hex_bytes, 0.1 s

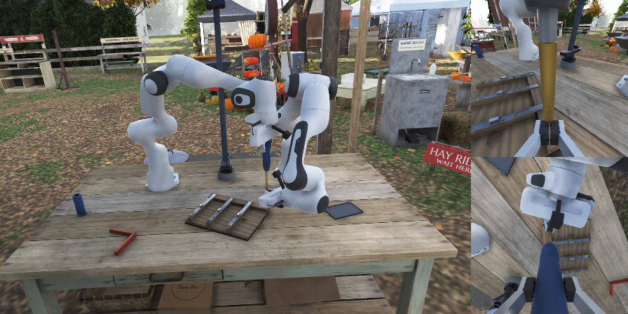R 103 466 1229, 1 100 -1, -57 0 -83, 32. L 110 673 1222, -64 19 74, 76 0 66, 2. Camera 798, -2 38 93, 100 5 0

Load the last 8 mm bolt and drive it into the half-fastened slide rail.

7FC7FB800800800800FFF800800800800800800FF9
